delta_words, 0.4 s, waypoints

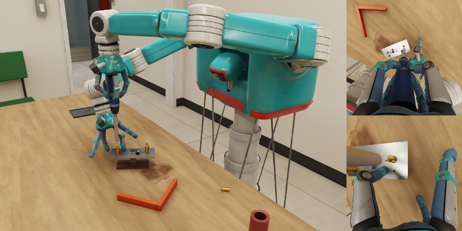R -197 518 951, 25 94 -25, -68 35 64, 86, tips 0 -50 123, 92 0 112, 0 49 123, -96 0 109. L -181 308 900, 2 100 1, -89 2 -45, 22, tips 0 15 120, 18 0 121, 0 -20 122, -17 0 122. Base. Camera 1315, 0 38 92, 100 -1 0

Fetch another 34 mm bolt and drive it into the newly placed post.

R down 2 away 1 tipaway 0 close 3t500503500i504500496m500500500r500500500 L up 1 close 15t500476483i462500469m500539468r539500466 B500500500
